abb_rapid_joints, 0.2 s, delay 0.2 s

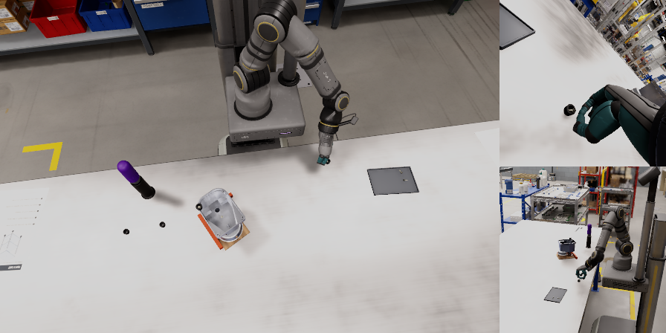R joints -26 15 34 134 -66 50 133, 313 221 11, 0 0 -100, 93 -37 0, 0, tips 15 34 91, 16 44 92, 5 37 62. Torso joints 431. Base. Camera 757 -41 870, -46 0 -89, 9 100 -4
MoveAbsJ [-25.8,15.1,34.1,134.0,-66.3,50.3,132.8], vmax, fine, tool0;
g_MoveTo 0.0;
Set_thumb [14.5,34.0,90.7];
Set_index [16.1,43.6,91.9];
Set_middle [5.4,36.5,62.1];
Set_torso [430.7];
Set_base [0.0,0.0,0.0];

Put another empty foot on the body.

MoveAbsJ [-26.3,16.4,34.0,132.4,-66.4,51.2,132.8], vmax, fine, tool0;
Set_thumb [18.6,56.2,73.4];
Set_index [21.0,22.9,73.7];
Set_middle [5.5,36.5,58.3];
Set_base [-0.1,0.1,0.0];
